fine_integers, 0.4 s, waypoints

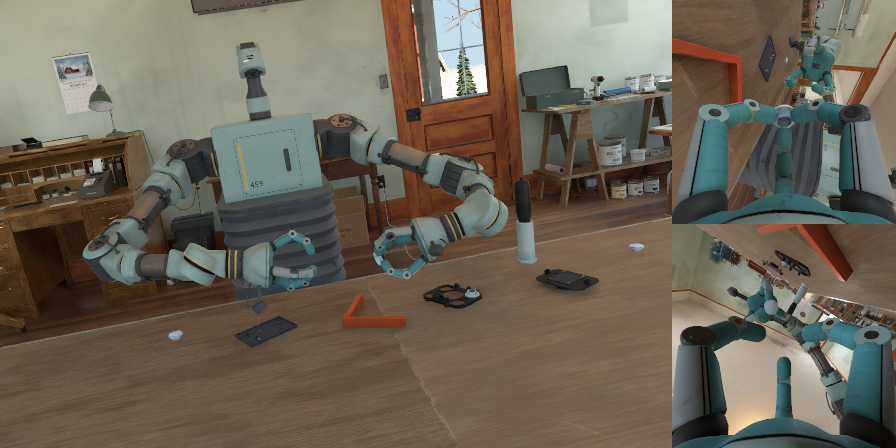R 488 59 892, 0 98 -20, -100 0 0, 44, tips 0 -30 133, 26 15 133, -26 15 132. L 508 192 886, -14 -95 -26, 48 -30 82, 17, tips 0 17 132, 14 -8 132, -15 -8 132. Base. Camera 1582 12 1247, -97 9 -24, 13 98 -15
48848,5896,89195,-13567,13575,11074,4368,0,-3011,13277,2599,1496,13259,-2551,1464,13228,50806,19167,88640,18273,3764,-4829,1728,0,1676,13208,1385,-836,13165,-1477,-839,13221,0,0,0

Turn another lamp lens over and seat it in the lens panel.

46728,-5634,86831,-16856,16880,8140,4402,0,-2998,13304,2581,1448,13259,-2577,1471,13237,51921,25295,85896,23221,5279,-3528,1489,0,1666,13160,1300,-782,13123,-1329,-770,13104,0,1,-2
